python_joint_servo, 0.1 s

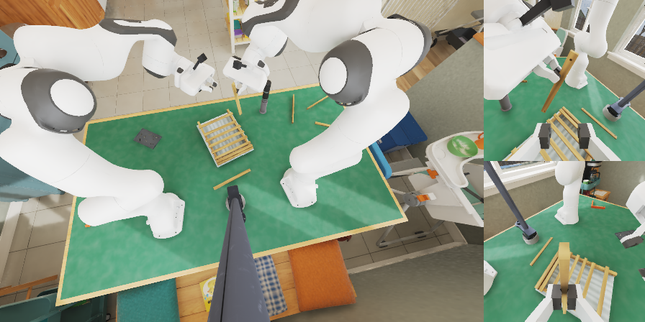R joints -3 2 17 124 48 94 -132, 438 -105 335, -61 62 -49, 73 68 -5, 6. L joints -17 18 41 115 59 84 -112, 483 1 335, -57 -77 -28, -82 52 25, 31. Camera -105 -11 887, 35 -7 -93, -21 -98 0
right.servo_j([-0.059, 0.030, 0.296, 2.164, 0.838, 1.648, -2.310])
right.gripper.move(0.006)
left.servo_j([-0.304, 0.308, 0.716, 2.008, 1.032, 1.472, -1.960])
left.gripper.move(0.031)

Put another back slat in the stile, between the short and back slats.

right.servo_j([-0.093, 0.001, 0.264, 2.173, 0.859, 1.740, -2.479])
right.gripper.move(0.000)
left.servo_j([-0.222, 0.355, 0.738, 1.927, 0.967, 1.381, -2.014])
